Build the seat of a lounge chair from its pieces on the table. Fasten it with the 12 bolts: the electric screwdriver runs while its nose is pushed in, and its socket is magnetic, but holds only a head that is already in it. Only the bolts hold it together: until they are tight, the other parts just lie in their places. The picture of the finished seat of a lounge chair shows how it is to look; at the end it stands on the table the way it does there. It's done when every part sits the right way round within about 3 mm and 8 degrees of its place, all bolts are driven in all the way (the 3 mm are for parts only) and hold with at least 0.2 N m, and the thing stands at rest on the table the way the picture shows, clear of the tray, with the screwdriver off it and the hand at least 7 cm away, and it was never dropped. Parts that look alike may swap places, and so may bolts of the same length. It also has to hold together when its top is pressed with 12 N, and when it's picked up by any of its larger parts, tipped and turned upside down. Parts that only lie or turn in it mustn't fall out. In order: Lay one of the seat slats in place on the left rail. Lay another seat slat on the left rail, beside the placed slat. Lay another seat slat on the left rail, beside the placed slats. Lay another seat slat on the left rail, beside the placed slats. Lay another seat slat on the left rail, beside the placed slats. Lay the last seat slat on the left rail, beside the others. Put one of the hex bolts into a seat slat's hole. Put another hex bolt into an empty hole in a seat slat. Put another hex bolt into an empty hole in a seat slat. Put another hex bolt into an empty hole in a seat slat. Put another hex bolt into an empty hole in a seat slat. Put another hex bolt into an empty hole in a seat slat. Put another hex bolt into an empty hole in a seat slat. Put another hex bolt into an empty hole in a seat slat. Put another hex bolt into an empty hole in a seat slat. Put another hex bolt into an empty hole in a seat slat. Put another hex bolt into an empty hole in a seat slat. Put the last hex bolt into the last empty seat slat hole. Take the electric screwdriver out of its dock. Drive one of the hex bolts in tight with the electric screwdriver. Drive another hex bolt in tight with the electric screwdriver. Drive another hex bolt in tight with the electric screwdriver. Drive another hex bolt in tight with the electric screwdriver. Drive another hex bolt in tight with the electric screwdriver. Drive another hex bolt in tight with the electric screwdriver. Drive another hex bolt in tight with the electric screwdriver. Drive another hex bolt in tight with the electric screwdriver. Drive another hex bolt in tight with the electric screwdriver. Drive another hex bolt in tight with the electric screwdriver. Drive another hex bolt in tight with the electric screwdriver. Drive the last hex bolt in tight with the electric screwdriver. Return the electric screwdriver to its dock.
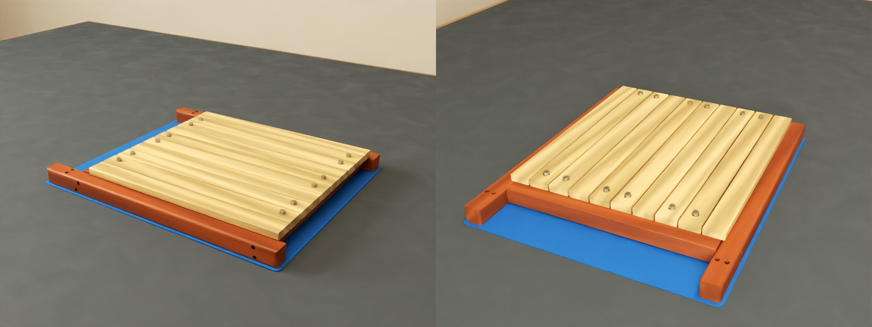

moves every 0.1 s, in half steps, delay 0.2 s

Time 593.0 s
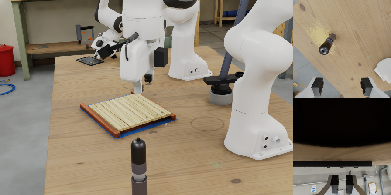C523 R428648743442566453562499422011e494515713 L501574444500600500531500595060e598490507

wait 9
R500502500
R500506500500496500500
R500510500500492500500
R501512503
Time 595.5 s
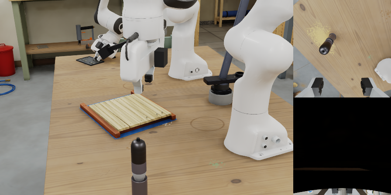C523 R428651743443566452565500424010e492517714 L501574444500600500531500595060e598490507

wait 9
R500496500
R500488500
R502472497506494502500
R504454491513484506500
R509444468521470511500
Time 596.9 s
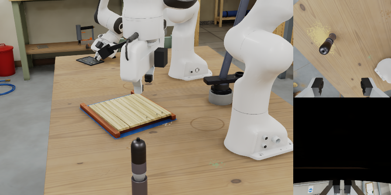C523 R428650743443566452565500424006e492517714 L501574444500600500531500595060e598490507

R518446440529460514500
R525454414532452516500
R532466404534450517500
R536480397532448516500
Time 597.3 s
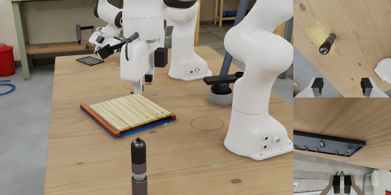C523 R430640736447569451577516438006e499508708 L501574444500600500531500595060e598490507

R536490394532448516500
R536494394530448517500
R534498393527446517500
R534498393527446517500
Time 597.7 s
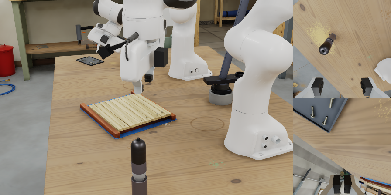C523 R437634716455575451589538476006e509499698 L501574444500600500531500595060e598490507

R534500393527446517500
R533500395524446518500
R534502396522444517500
R536500397521444516500
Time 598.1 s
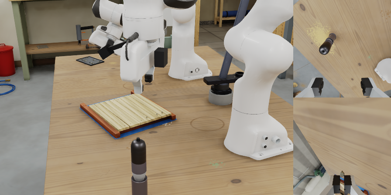C523 R444634694463579451584551519006e515495690 L501574444500600500531500595060e598490507

R538498398520444518500
R536498397517442518500
R534496396517442518500
R532498396515444517500
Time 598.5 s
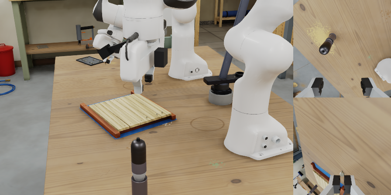C523 R452634673473583451561554558006e520493683 L501574444500600500531500595060e598490507

R532498396512442518500
R532500396510442518500
R532498396510442518500
R533498395510442518500
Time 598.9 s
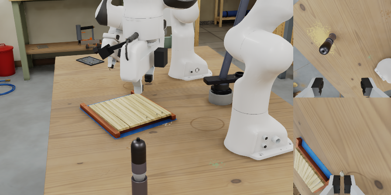C523 R459633652483585451523552582006e523493677 L501574444500600500531500595060e598490507

R533496395507442519500
R534496396505442518500
R536498397502440518500
R538498398502440518500
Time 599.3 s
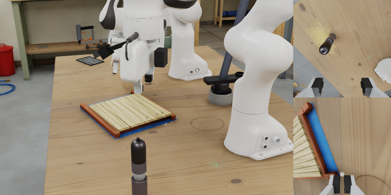C523 R466633630492587451480546586006e523493671 L501574444500600500531500595060e598490507

R538498401500442519500
R536496401500442519500
R533496402498442518500
R532496399495440518500
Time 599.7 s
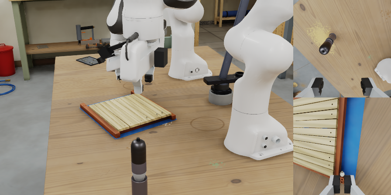C523 R474632608501587451439539569006e522495665 L501574444500600500531500595060e598490507

R532498399492440519500
R532498399492442519500
R531498398492442519500
R532498396491442518500
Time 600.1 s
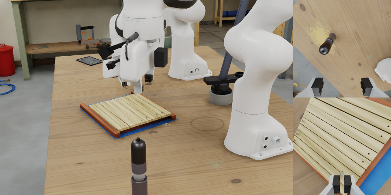C523 R481632588511587452411530534006e519498658 L501574444500600500531501595060e598490507

R533500398488442518500
R533500398485444516500
R532502396484444518500
R529512404485446516500
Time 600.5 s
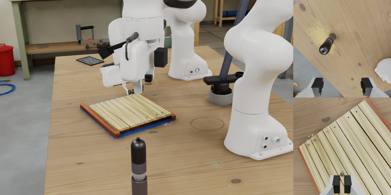C523 R488632566520586454402518492006e515503651 L501574444500600500531501595060e598490507

R527524418483452515500
R517530444486466510500
R508528474491484506500
R500518493496494502500
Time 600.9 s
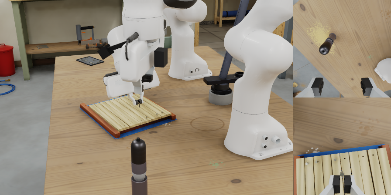C523 R494634546528584454412504453006e510511642 L501574444500600500531501595060e598490507

R497510501
hold
R499500502
hold
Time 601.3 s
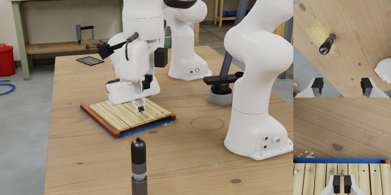C523 R496638543530583454416500445006e507515639 L501574444500600500531500595060e598490507

hold
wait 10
R500506500
R499514502
R498522503
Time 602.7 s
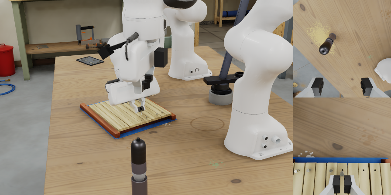C523 R495638543530583454416500445006e507515639 L501574444500600500531500595060e598490507

R497524501
R500522500
R500514500
R500508500
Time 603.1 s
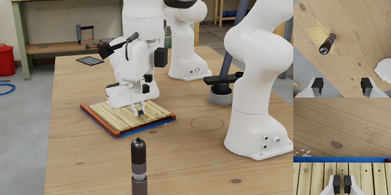C523 R495643543530583454416500445006e505518638 L501574444500600500531500595060e598490507

R498504499
R500504500
hold
hold
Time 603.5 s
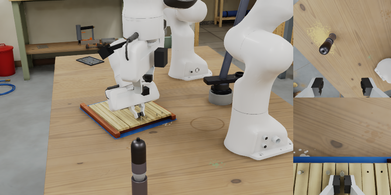C523 R495644543530583454416500445006e503519638 L501574444500600500531500595060e598490507

hold
hold
R500500500502500501515
R500500500502500501505
R500500500500500500500
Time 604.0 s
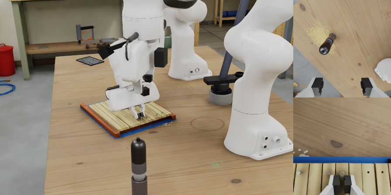C523 R495645543530583454416500445006e503520637 L501574444500600500531500595060e598490507

hold
hold
hold
hold
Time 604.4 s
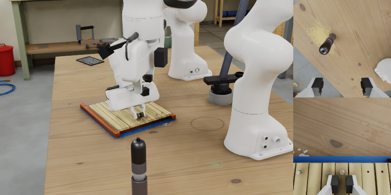C523 R495645543530584454416500445011e503520637 L501574444500600500531500595060e598490507

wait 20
R500498500
R501492498
R501482503
R497470512504502501500
R490464529508506498500
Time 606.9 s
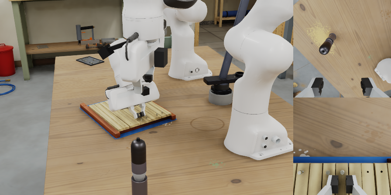C523 R495644543530584454416500446011e504519637 L501574444500600500531500595060e598490507

R481468559514512497500
R469480587519516496500
R463490600523516498500
R465496601524516496500
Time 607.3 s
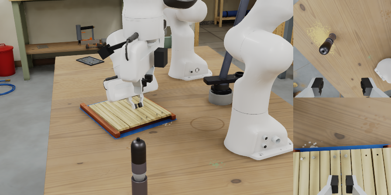C523 R492637552528586458413505451011e509512642 L501574444500600500531500595060e598490507

R464498603522516495500
R463500605522516495500
R462502606524516496500
R462504606524516496500
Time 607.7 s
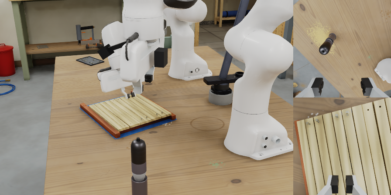C523 R485636573526591469408514463011e514504650 L501574444500600500531500595060e598490507

R461504608523516498500
R461504608523516498500
R463504607524516496500
R465506609524516496500
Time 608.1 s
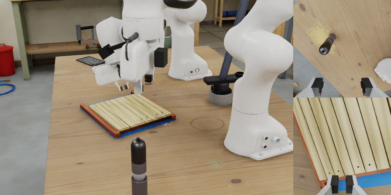C523 R477637595525595480405520477011e516500656 L501574444500600500531500595060e598490507

R466506607524516496500
R464504606524516496500
R464504606523516498500
R464502606523516498500
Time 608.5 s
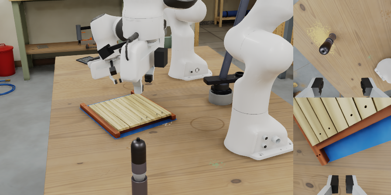C523 R469638617526596493403525492011e517498662 L501574444500600500531500595060e598490507

R466502604522516495500
R466502604522516495500
R466502604524516496500
R466502604524516496500e486504507
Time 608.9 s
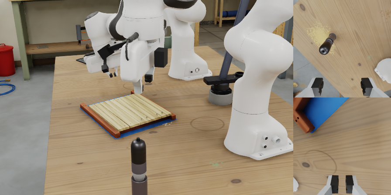C523 R462638639528596504404527508011e516497666 L501574444500600500531500595060e598490507

R464500603523516498500
R464500603523516498500
R463500605524516496500
R462502606524516496500
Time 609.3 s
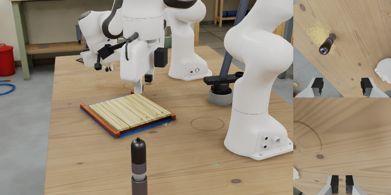C523 R455638660531594516407527523011e513498669 L501574444500600500531500595060e598490507

R463502607524516496500
R463502607524516496500
R464500606524516496500
R464500606523516498500
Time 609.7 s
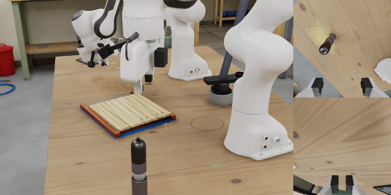C523 R447638682536590526411524539011e507500671 L501574444500600500531500595060e598490507

R464500606523516498500e460530495
R464502606524516496500
R463502605525516498500
R462504606524516496500
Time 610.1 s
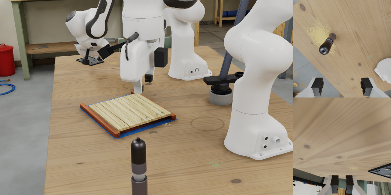C523 R440638703542584535417519553011e499505671 L501574444500600500531501595060e598490507

R461506604523516498500
R463510605523516498500
R464512603524516496500
R465520601524514496500
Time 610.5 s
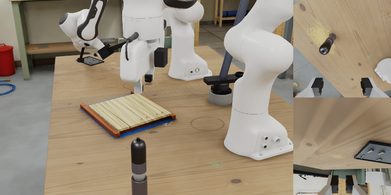C523 R432639725548577542425511565011e489514672 L501574444500600500531501595060e598490507

R469530587521514497500
R477540568518512498500
R488536537
R496528514504502501500
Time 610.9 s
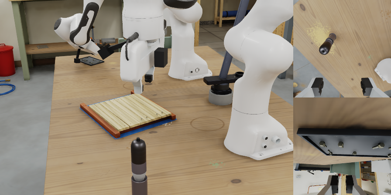C523 R426643744555569547433503574011e478527675 L501574444500600500531501595060e598490507

R497514501
hold
R498500499502498501500
R500500500
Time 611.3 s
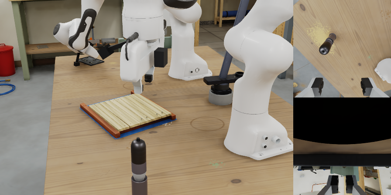C523 R425648747557567548435500576011e474534676 L501574444500600500531500595060e598490507

hold
hold
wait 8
R499502502500502500500
R498506503
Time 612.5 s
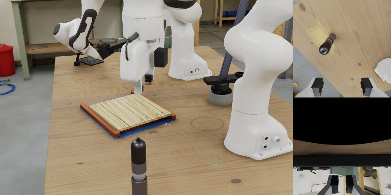C523 R425648747556567549434499575011e474534676 L501574444500600500531500595060e598490507

R498512503500502500500
R497516501500502500500
R498514499
R500508500
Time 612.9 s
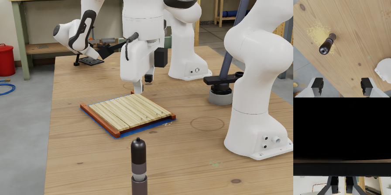C523 R424649748557567548435499576011e473535676 L501574444500600500531500595060e598490507

hold
hold
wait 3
R500500500500500500489e501498510
hold
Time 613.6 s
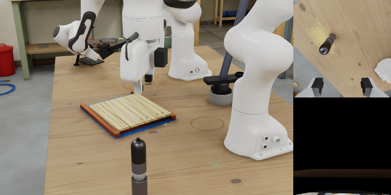C523 R424651748557567548436499577011e472537677 L501574444500600500531500595060e598490507

hold
hold
hold
hold
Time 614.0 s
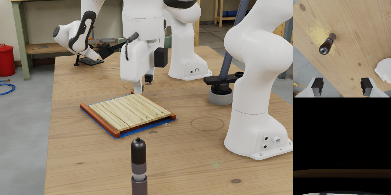C523 R424651748557567548436499577006e472536678 L501574444500600500531500595060e598490507

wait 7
R500496500
R500488500
R501472496497498501500
R503454488493494500500
R509444468487490501500
R516444439482486502500
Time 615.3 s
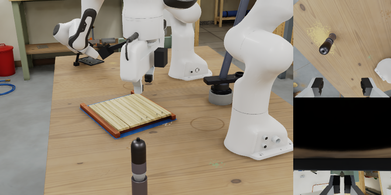C523 R424647747556567548435500576006e474534678 L501574444500600500531500595060e598490507

R522454412479484503500
R528466399479484503500
R531480394477486502500
R531486394477486502500
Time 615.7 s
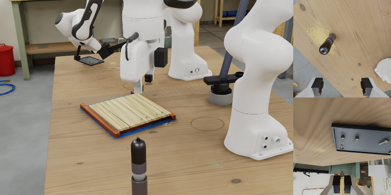C523 R428637733550575545427508568006e483519676 L501574444500600500531500595060e598490507

R529492393477484502500
R529496393477484502500
R529498393477484502500
R528496392477484502500
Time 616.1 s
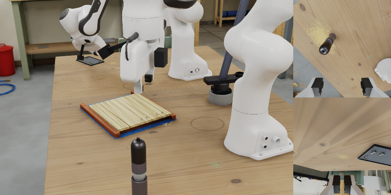C523 R435634711543582538419516556006e495508674 L501574444500600500531500595060e598490507

R529496390479484503500
R529498390479486503500
R529500390476486504500
R528500392476484504500
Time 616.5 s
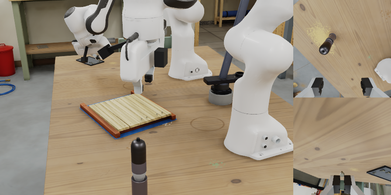C523 R441633689537588530413522543006e503502673 L501574444500600500531500595060e598490507

R529502393477484502500
R531502391477484502500
R531500391477484502500
R531500391476484504500
